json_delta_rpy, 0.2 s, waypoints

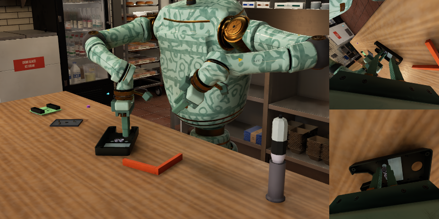R 464 45 798, 0 0 -100, 70 71 0, 15. L 390 229 916, 8 -73 -68, 67 54 -51, 30. Base. Camera 1209 1150 1266, -61 -74 -28, -76 64 -2

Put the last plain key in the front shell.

{"right": {"position": {"x": -0.4, "y": -0.2, "z": -9.1}, "rotation": {"roll": 0.2, "pitch": 0.0, "yaw": 0.1}, "grip": 0.00}, "left": {"position": {"x": 0.2, "y": 0.0, "z": -0.3}}, "base": {"forward": -0.1, "left": 0.0, "turn_left": 0.0}}
